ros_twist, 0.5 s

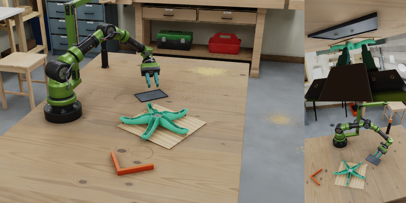R 345 315 59, 37 -78 -50, 91 42 0, 31. Camera 788 -1380 809, -23 87 -44, 97 25 -1

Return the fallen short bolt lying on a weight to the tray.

twist: {linear: {x: 0.000, y: -0.001, z: -0.013}, angular: {x: 0.00, y: 0.00, z: 0.42}}
gripper: {position: 0.010}
